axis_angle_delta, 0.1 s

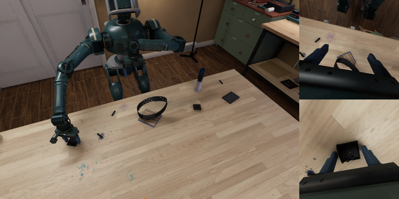R 562 -504 777, 1 0 -100, -50 -86 0, 68. L 351 -34 1000, 0 0 -100, 0 100 0, 110. Base. Camera 1224 -273 1691, -64 25 -72, 36 93 0

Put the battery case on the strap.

right position: 0.0 0.0 0.0; gripper: 6.2
left position: 0.0 0.0 0.0
base: 0.0 0.0 0.0
